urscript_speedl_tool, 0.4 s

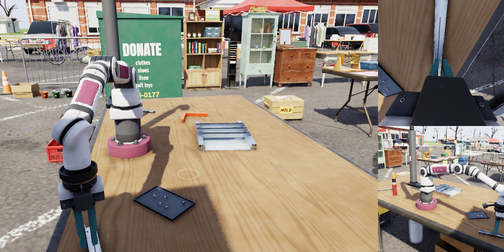R -214 419 490, 0 100 1, -91 0 -42, 11. Camera 455, 0 32 95, 100 0 0

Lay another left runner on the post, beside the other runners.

speedl(in_tool([0.002, 0.001, 0.009, 0.00, 0.00, -0.01]), a=5)
rq_move(220)
